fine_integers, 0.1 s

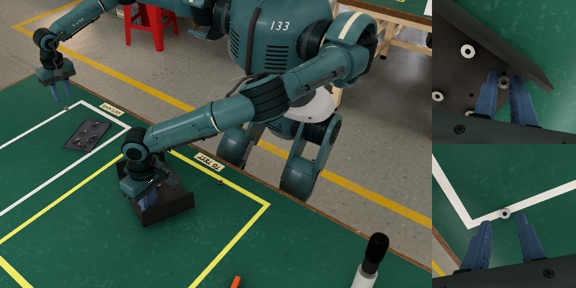R 354 -615 58, -1 0 -100, 98 -17 -1, 30. L 516 -47 45, 0 0 -100, 100 0 0, 15. Base. Camera 964 535 867, -59 -47 -65, -62 79 -1
35376,-61504,5755,-24041,-20159,71,3029,51639,-4746,4469,-22183,-22193,29,1541,0,0,0

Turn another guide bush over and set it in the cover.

35379,-61504,5751,-24043,-20160,75,3029,51701,-4824,3869,-22185,-22196,25,2,-10,-1,0
